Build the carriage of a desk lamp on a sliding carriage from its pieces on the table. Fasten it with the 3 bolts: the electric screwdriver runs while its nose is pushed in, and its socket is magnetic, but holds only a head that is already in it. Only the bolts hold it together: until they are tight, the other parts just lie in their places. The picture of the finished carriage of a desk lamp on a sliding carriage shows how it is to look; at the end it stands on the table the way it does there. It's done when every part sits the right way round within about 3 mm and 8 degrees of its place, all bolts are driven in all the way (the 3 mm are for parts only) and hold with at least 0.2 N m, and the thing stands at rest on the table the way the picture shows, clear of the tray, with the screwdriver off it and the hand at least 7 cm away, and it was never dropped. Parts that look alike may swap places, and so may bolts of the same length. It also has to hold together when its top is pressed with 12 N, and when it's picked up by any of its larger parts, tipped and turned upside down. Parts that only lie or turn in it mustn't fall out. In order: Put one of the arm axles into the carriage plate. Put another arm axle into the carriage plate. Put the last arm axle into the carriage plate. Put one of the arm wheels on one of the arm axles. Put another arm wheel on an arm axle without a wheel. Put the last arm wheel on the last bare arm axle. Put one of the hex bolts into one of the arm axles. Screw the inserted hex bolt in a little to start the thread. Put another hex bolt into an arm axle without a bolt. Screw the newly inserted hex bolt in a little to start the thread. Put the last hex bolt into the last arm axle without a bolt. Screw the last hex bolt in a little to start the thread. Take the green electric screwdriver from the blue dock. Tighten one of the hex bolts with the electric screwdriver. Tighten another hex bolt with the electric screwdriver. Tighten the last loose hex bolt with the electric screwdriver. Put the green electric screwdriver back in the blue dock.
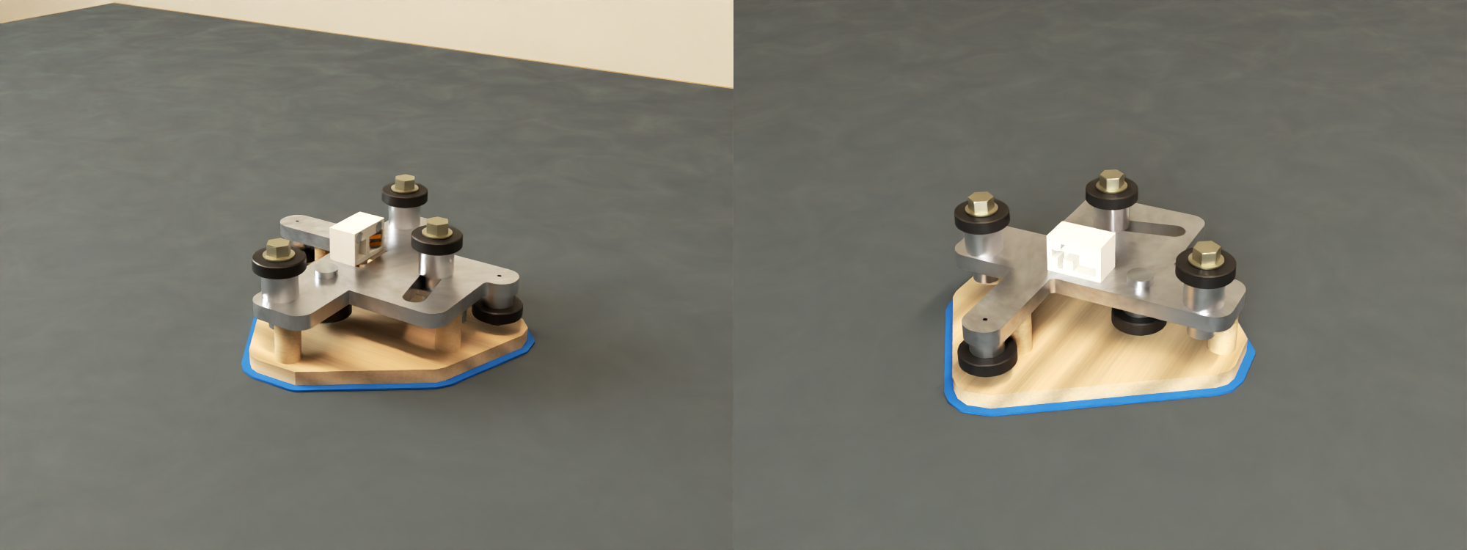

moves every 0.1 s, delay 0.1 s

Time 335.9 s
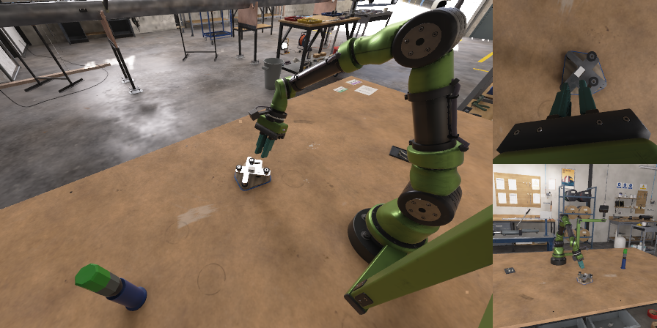C544 R517607376472593476434500575019e574513341

R551504508502519497500
R552504508501519496500
R553504509501519496500
R553504510501519496503
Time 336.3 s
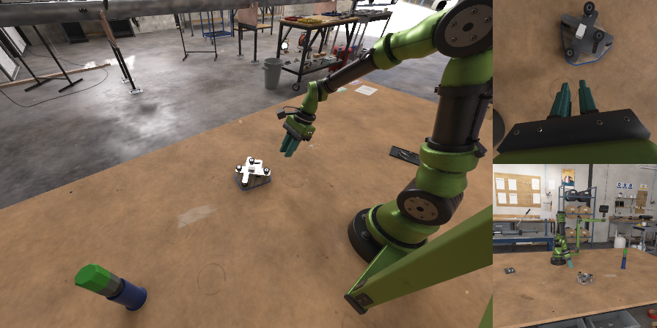C544 R540609380471595486458500591019e584507334

R552504510501519496500
R552505510501519496500
R553505510501520496500
R553504509500520496503
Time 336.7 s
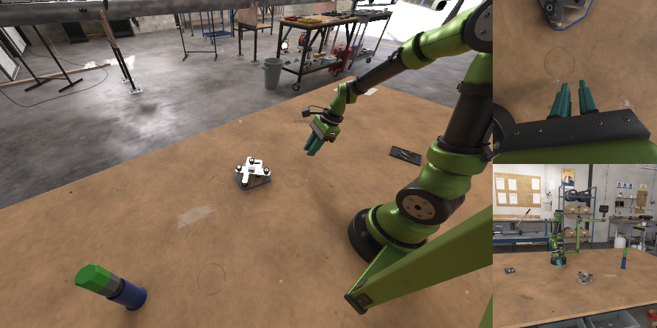C544 R563611385473596496485500599022e591505330

R553503508500519496495
R554503509500519496500
R554504510499519496500
R553504510499519496505
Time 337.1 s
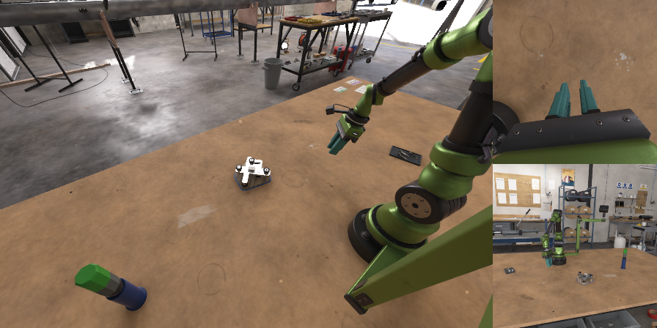C544 R586613389478597504515500599017e595504329

R552504510499519496500
R553504509499519496500
R553504509498519496500
R553504509498519496500
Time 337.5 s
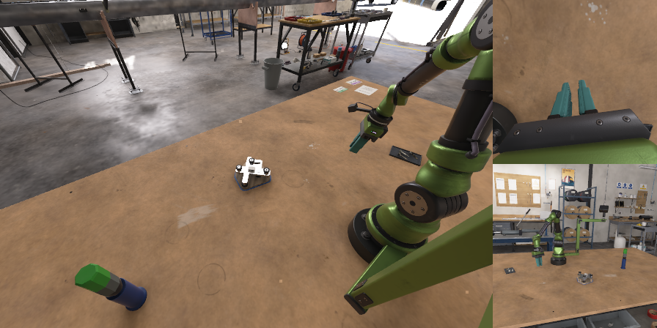C544 R609614393484599507542500591017e597505334

R553504509498519496500
R553504509498519497500
R553504509498519497500
R553505508498519497500
